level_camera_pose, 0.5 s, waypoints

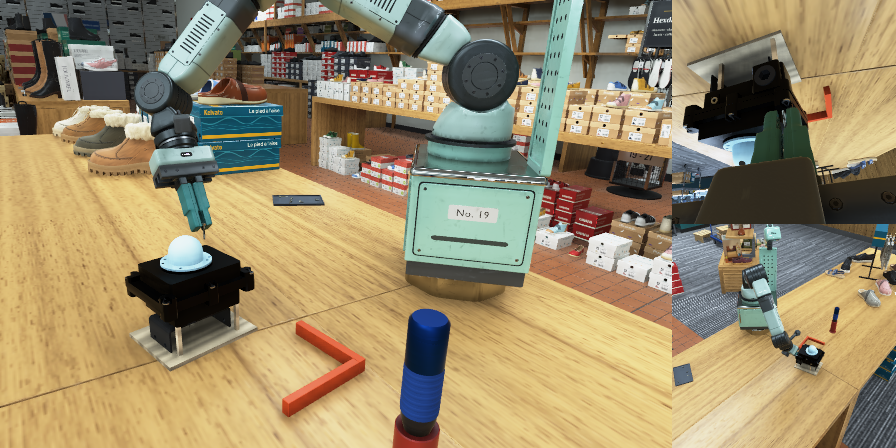R -210 247 716, 35 81 -46, 79 0 61, 6. Camera 389, 1 32 95, 100 -4 0
R447562429535581454579500561006

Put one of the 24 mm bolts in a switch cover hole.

R448562429535581454579501561007
